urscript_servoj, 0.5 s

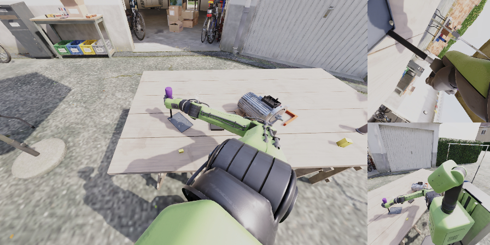R joints -10 57 105 -14 -34, 562 -444 131, 81 -58 -11, 57 82 -12, 0, tips 18 61 119, 15 66 125, 6 41 74, -9 36 68. Torso joints 607. Base. Head -48 50. Camera 102 -58 598, 43 -48 -77, -74 -67 0
servoj([-0.1777, 1.0027, 1.8401, -0.2385, -0.5983])
rq_move(255)
set_thumb([0.018, 0.061, 0.119])
set_index([0.015, 0.066, 0.125])
set_middle([0.006, 0.041, 0.074])
set_ring([-0.009, 0.036, 0.068])
set_torso([0.607])
set_base([0.000, 0.000, 0.0000])
set_head([-0.8376, 0.8710])

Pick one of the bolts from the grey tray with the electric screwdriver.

servoj([-0.1864, 1.0522, 1.8653, -0.2540, -0.5436])
set_thumb([0.020, 0.079, 0.107])
set_index([0.021, 0.033, 0.110])
set_middle([0.006, 0.042, 0.072])
set_ring([-0.010, 0.038, 0.063])
set_base([0.000, 0.000, -0.0001])
set_head([-0.8361, 0.8719])
